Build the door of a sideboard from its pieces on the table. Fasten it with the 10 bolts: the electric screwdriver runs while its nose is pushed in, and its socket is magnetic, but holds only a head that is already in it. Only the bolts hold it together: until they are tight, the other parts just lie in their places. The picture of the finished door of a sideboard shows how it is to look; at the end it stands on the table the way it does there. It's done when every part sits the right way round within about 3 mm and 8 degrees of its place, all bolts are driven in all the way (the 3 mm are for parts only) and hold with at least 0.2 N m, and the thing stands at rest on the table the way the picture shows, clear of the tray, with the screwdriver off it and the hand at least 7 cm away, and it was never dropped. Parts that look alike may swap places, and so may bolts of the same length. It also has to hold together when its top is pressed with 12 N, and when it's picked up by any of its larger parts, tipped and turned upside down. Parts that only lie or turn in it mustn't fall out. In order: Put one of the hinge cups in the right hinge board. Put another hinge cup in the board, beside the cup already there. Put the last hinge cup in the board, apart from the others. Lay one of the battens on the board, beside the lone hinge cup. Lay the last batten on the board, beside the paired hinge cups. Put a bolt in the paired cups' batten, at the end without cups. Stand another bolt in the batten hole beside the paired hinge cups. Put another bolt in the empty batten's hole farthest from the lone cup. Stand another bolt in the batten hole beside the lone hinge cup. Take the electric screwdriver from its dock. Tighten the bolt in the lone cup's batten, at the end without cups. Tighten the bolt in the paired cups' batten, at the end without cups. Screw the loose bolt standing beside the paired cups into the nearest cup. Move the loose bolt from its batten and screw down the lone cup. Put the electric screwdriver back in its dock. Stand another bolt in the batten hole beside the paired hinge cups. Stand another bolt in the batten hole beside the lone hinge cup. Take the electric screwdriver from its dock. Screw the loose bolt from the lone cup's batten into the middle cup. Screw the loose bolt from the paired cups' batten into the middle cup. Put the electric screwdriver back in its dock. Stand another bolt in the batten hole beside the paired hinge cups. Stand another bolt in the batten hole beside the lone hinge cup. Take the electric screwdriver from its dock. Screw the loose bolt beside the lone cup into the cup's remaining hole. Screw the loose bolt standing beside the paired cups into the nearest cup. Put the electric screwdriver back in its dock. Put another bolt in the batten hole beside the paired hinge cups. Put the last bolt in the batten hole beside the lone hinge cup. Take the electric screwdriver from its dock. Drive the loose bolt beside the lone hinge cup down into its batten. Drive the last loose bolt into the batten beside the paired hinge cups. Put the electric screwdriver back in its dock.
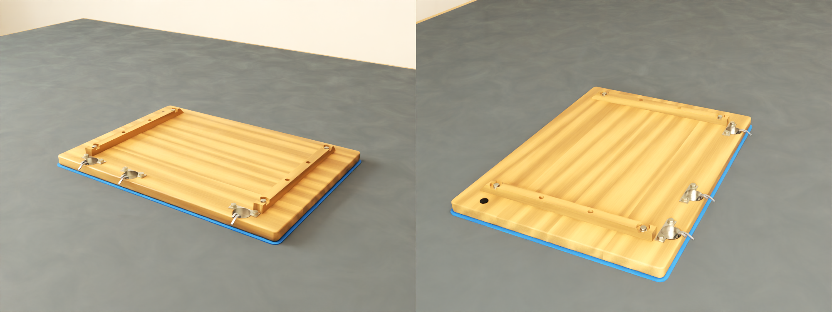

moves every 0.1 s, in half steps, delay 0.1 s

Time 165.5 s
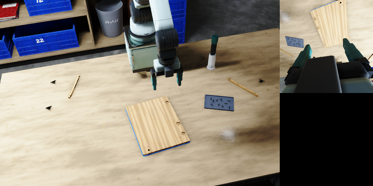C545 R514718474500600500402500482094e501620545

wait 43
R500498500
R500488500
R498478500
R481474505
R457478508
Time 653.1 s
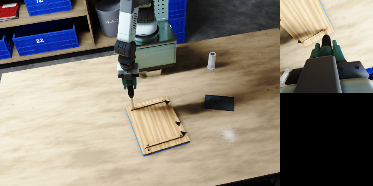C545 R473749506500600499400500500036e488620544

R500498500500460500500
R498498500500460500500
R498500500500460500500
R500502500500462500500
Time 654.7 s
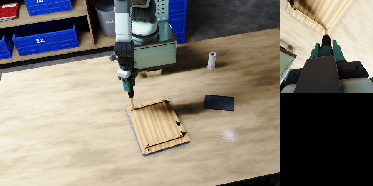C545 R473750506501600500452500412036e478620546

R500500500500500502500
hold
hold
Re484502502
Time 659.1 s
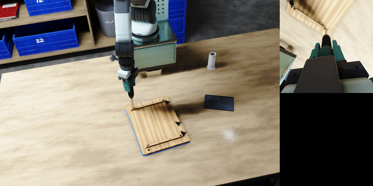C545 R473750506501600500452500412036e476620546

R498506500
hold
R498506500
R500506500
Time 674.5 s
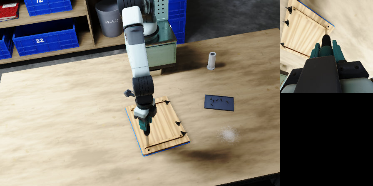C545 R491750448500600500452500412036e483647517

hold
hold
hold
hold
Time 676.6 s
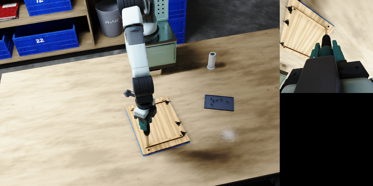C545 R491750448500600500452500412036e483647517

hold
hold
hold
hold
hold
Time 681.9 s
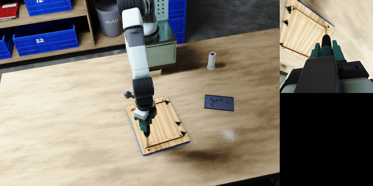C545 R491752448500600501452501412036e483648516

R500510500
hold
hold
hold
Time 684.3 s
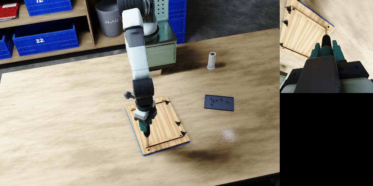C545 R491752448500600501452501412036e483649516

hold
hold
hold
hold
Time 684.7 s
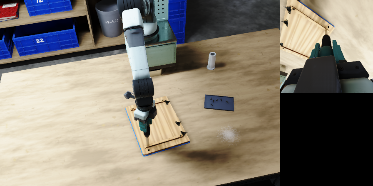C545 R491752448500600501452501412036e483649516

hold
hold
hold
hold
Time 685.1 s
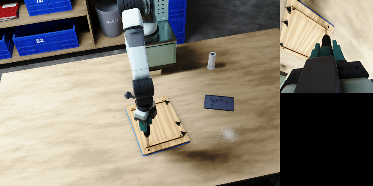C545 R491752448500600501452501412036e483649516

hold
hold
hold
hold
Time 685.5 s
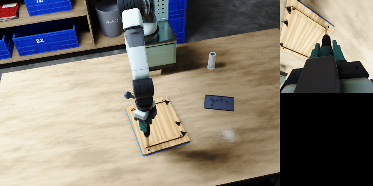C545 R491752448500600501452501412036e483649516

hold
hold
hold
hold
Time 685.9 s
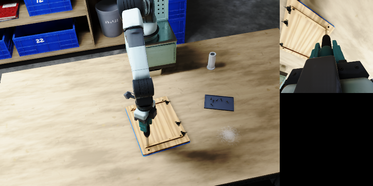C545 R491752448500600501452501412036e483649516

hold
hold
hold
hold
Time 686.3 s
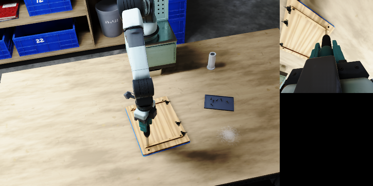C545 R491752448500600501452501412036e483649516

hold
hold
hold
hold
hold
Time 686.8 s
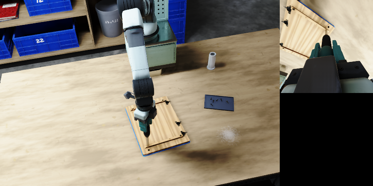C545 R491752448500600501452501412036e483649516

hold
hold
hold
hold
hold
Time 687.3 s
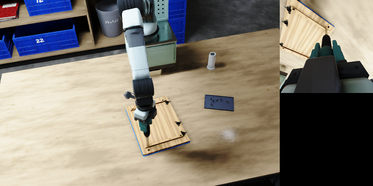C545 R491752448500600501452501412036e483649516

hold
hold
hold
hold
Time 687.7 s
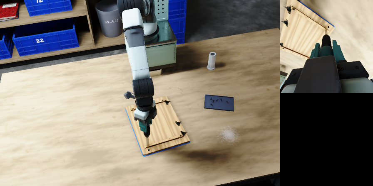C545 R491752448500600501452501412036e483649516

hold
hold
hold
hold
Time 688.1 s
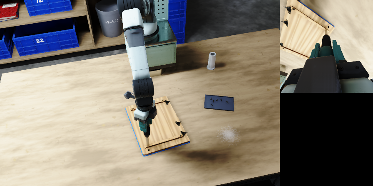C545 R491752448500600501452501412036e483649516

hold
hold
hold
R500504502
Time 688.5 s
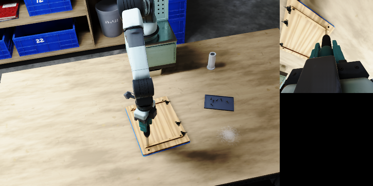C545 R491752448500600501452501412036e483649516

R500498502
R500494500500500500500
R500492500
R500490500
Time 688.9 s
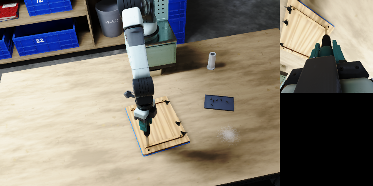C545 R491751448500600500452501412036e483648516

R500484500
R502480501
R507478503
R520476506500510500500
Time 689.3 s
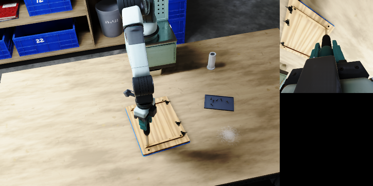C545 R491749449500600501452501412036e483647517

R533474511500522500500
R554478518500536500500
R569482523500546500500
R578490527500550500500
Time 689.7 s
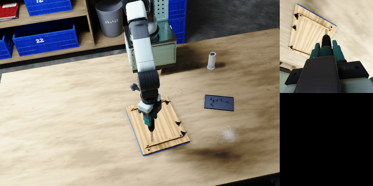C545 R498744451500600500439500420036e487643519

R581494528500552500500
R580502526500550500500
R575508523500548500500
R566512519500542500500
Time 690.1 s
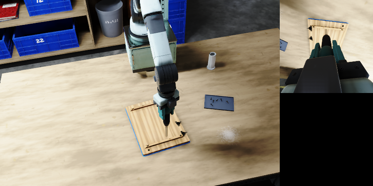C545 R515743456500600500415500448036e499639522

R554512518500534500500
R542514515500524500500
R531514509500512500500
R519512504500506500500
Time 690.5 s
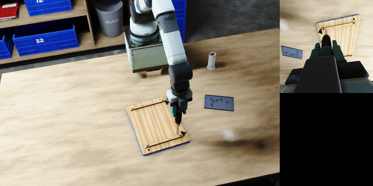C545 R527747460500600500404500471036e508640524

R510508500
R502504500
hold
hold
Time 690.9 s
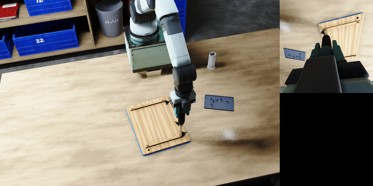C545 R530749461500600500403500474036e510641523

R500498500
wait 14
R502496500
hold
R502496500
hold
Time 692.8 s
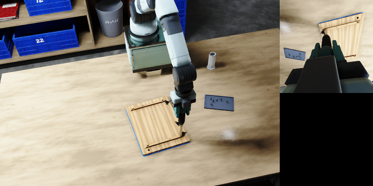C545 R530748461500600500403500474036e510641523

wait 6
R500500500
R500502500
R500504500
R500504500
hold
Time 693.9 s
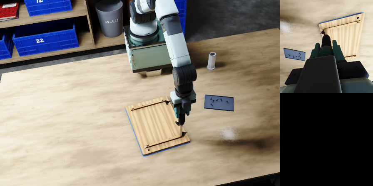C545 R530749461500600500403500474036e510641523

hold
R498502500500496500500
R498502500500482500500
R500500500500468500500
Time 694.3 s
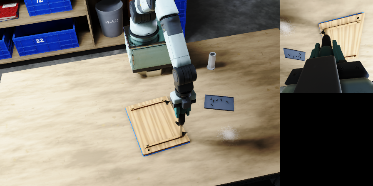C545 R530749461500600500404500473036e510641523

R500500500500462500500
R500500500500460500500
R500498500500462500500
R500500500500460500500
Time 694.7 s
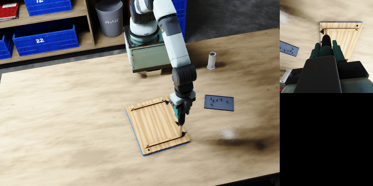C545 R530749461500600500414500449036e508642522

R500500500500462500500
R500498500500460498500
R500498500500460500500
R500500500500462500500
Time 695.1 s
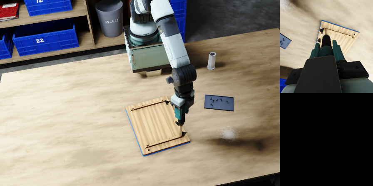C545 R530750461500600500432500427036e505642521

R500500500500462500500
R500500500500460500500
R500502500500460500500
R500502498502462500500
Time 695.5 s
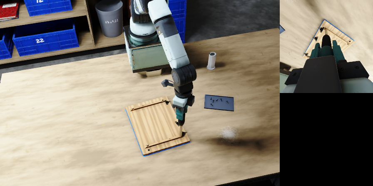C545 R530750461500600500456500410036e503642521

R500502500502462500500
R500502500500466500500
R500502502500478500500
R500502500
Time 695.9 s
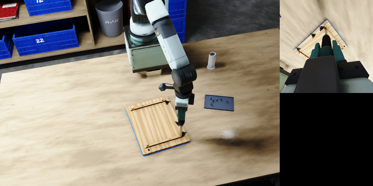C545 R530750460500600500482500402036e500643520

hold
hold
hold
hold
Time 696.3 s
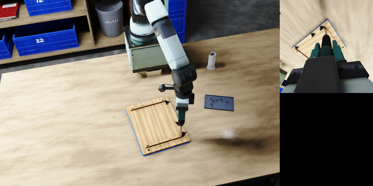C545 R530750460500600501485501401036e500643519

hold
hold
hold
hold
hold
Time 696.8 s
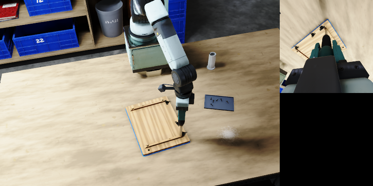C545 R530750460500600501485501401036e500643519

hold
hold
hold
hold
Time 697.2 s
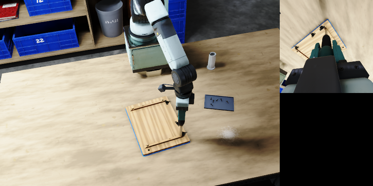C545 R530750460500600501485501401036e500643519

hold
hold
hold
hold
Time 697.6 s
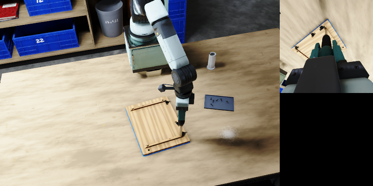C545 R530750460500600501485501401036e500643519

hold
hold
hold
hold
